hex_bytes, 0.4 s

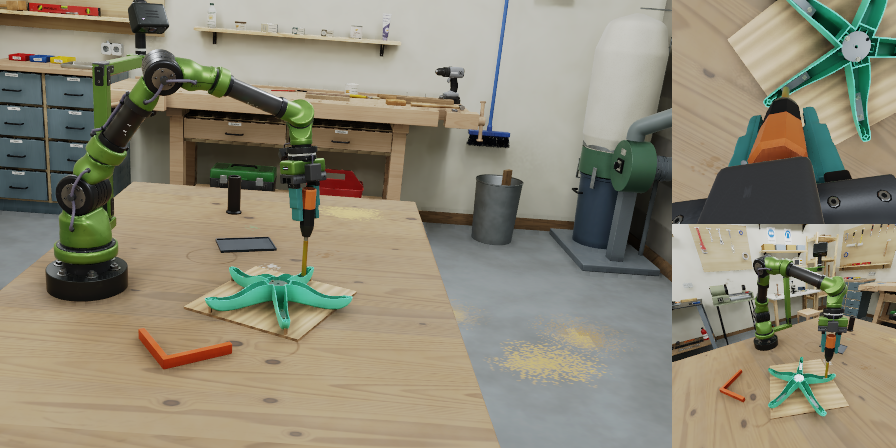R -37 450 1491, 12 98 -14, -75 0 -66, 36. Camera 626, 2 30 95, 100 -7 0

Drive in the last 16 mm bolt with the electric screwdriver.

7F87FF80E800800800B9B
